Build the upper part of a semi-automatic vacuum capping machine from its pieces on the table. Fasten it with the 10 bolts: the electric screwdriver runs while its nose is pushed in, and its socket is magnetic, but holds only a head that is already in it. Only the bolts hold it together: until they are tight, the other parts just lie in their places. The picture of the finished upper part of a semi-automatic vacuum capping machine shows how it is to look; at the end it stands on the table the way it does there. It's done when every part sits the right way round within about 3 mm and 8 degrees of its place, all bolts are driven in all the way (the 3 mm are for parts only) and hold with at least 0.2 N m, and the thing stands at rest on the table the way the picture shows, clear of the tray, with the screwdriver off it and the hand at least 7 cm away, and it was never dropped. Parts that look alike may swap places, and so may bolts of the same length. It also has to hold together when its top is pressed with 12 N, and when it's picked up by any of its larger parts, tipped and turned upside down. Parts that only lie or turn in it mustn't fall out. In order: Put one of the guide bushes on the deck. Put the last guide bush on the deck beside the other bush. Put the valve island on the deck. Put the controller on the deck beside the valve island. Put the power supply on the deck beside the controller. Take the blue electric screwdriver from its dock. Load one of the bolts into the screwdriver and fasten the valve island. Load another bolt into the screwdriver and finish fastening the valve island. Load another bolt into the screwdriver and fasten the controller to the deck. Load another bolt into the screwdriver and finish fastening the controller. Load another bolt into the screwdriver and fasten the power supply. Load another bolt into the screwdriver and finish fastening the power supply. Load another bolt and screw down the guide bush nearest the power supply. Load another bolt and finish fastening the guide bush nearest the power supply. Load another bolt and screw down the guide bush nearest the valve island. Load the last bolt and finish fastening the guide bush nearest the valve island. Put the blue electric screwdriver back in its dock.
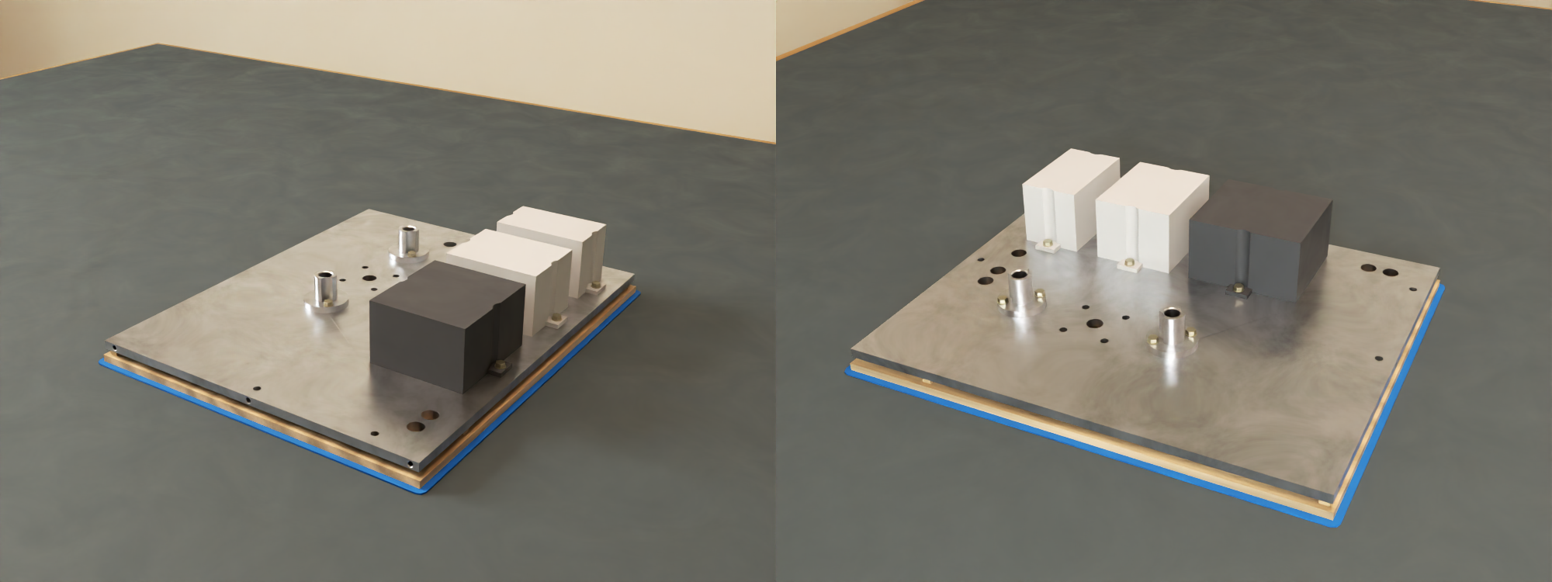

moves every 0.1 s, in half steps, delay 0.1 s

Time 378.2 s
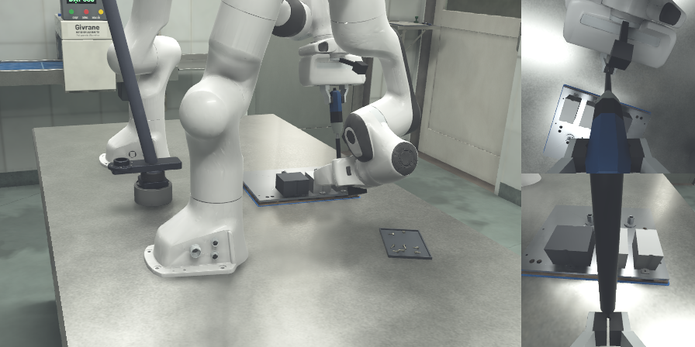C519 R555624611468545583593500536002e522495547 L550579623511596474422492438030e446493691

L502500501495466509500
L502500501495466509500
L500500500495464509500
L500500500496464507500
L500502500496466507500
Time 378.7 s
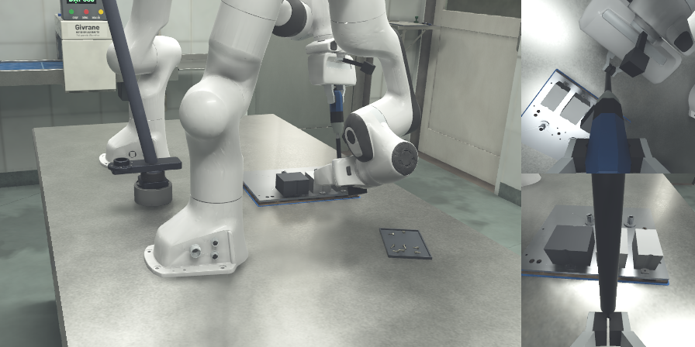C519 R555624611468545583593500536002e522495547 L550579623511596474448484416030e446493691

L500502500495466509500
L500500500497466510500
L500500500498466508500
L500502500496466507500
L501502498496466507500
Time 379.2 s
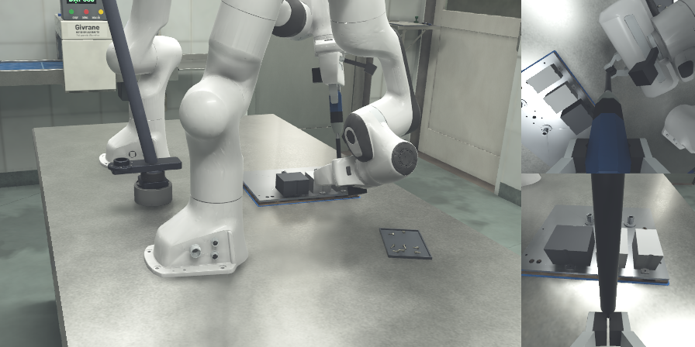C519 R555624611468545583593500536002e522495547 L550579623512596475480477405030e446493690

L501500498497466510500
L501500498497466510500
L500502500495466509500
L500502500496474505500
hold
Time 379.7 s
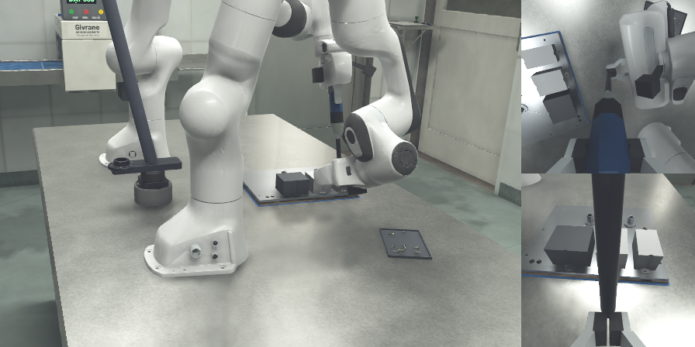C519 R555624611467545583593500536002e522495547 L550579623511596475513474404030e446493690

L500498500500498500500
hold
hold
hold
hold
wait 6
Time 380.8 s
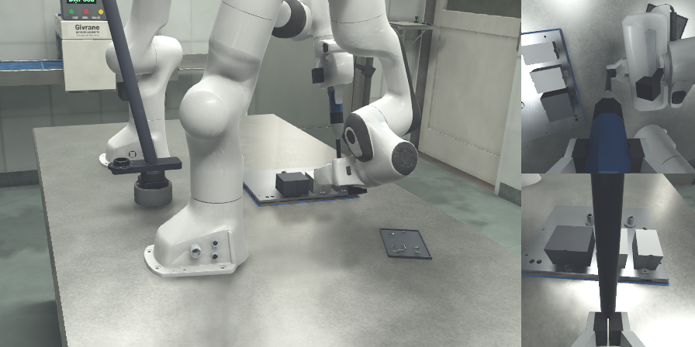C519 R555624611468545583593500536001e522495547 L550579623512596475516474405030e446493689

hold
hold
hold
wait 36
R500500500500500500515
R500500500500500500509
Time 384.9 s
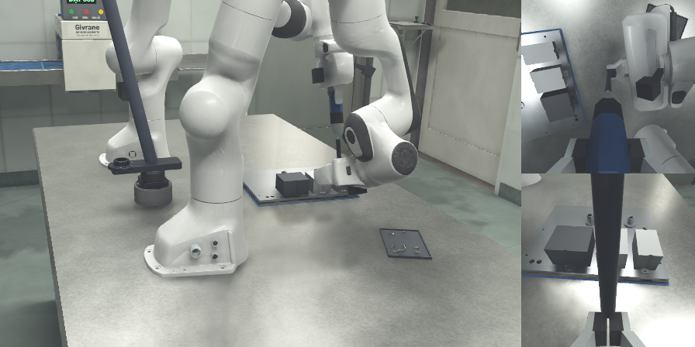C519 R555624611468545583593500536002e522495547 L550579623512596475516474405030e446493689

hold
hold
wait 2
R501500498
R502500492
R506500485
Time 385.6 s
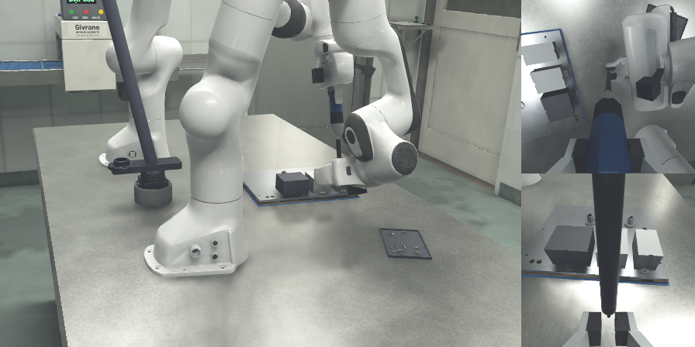C519 R555624611468545583593500536011e522495547 L550579623512596475516474405030e446493689

R510500478500496494500 L498496501
R516502473500492485505 L495494503502500501500
R520506472499484468500 L482498503508500502500
R524510475497476453500 L466508503515500506500
R525512478497468443500 L445520503524500509500
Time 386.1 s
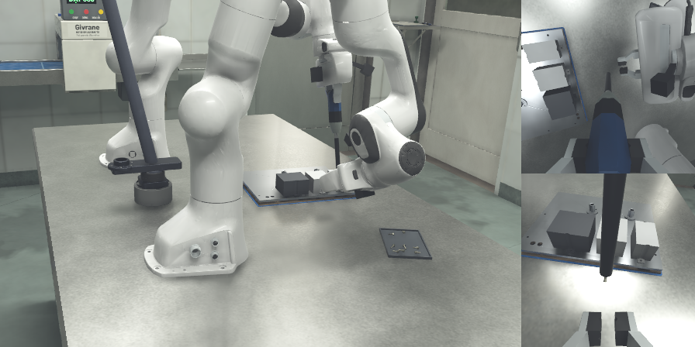C519 R558625605468549581590488542011e522495546 L549579623511597478516476404030e445493690

R527514477496462441505 L430532505532500513500
R529514477494458440500 L430538505532500513500
R529512477492456442497 L444540507526500511500
R527512477491452443500 L463540506515500506500
R527512478490450445500 L482538505507500504500
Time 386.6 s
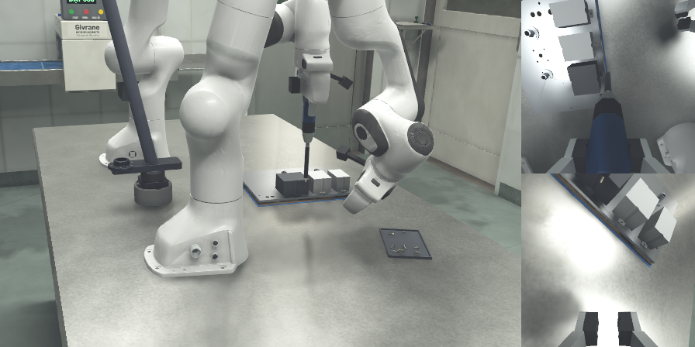C519 R566628599473568568551450570016e520493548 L533587624501600503517503402030e442492688

R527514478489448449500 L494532507e502506486
R529514477489448451500 L498526506
R529512477488446453500 L499518504
R527512478487442457500 L499508502
R527514478486440461500
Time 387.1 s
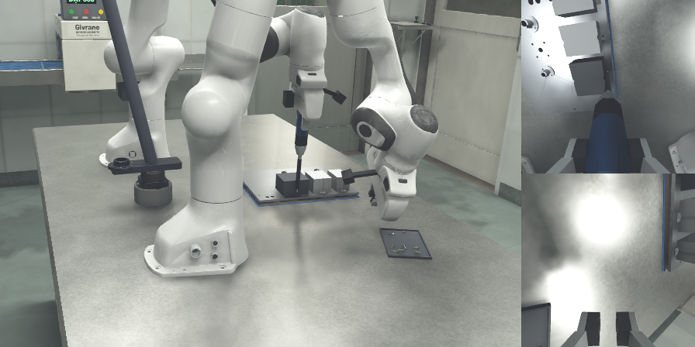C519 R574632592480585550485447584013e520493549 L530596626499600506517506402030e442493685

R527514477486440463500
R527514477485438465500
R527512477482436468500
R528512475481436472500
R528512475480436474500
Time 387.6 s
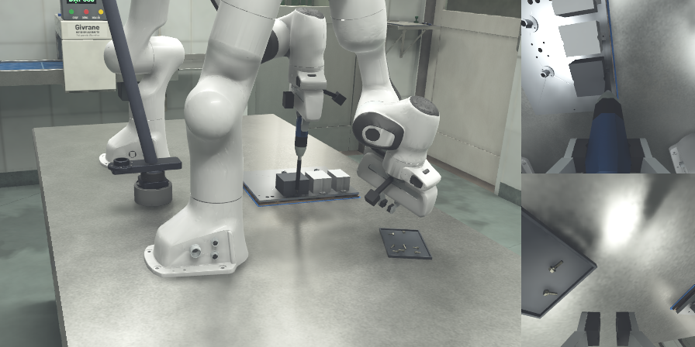C519 R581635586488595528425473561013e522495551 L530596626500600506517506402030e442493685

R527514477479434478500
R527514478478434481500
R524516480481442486500
R519522483484452489500
R514526487488470492500
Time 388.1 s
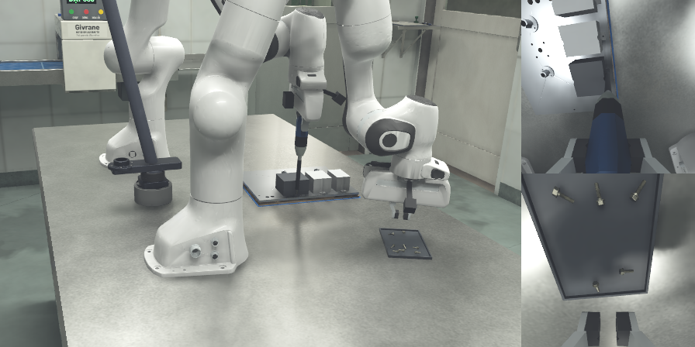C519 R589639580497600506400496508013e526497554 L530596626500600506517506402030e442493685

R506528493493486496500
R503520497
R499512498
R500504500500500500500
hold
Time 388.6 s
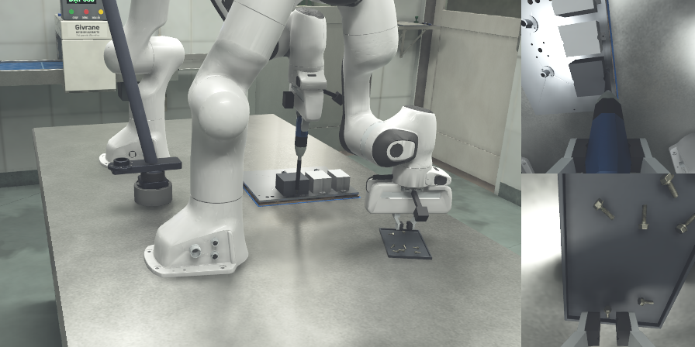C519 R591644578500600500400500493013e530501556 L530596626500600506517506402030e442493685

hold
hold
hold
hold
hold
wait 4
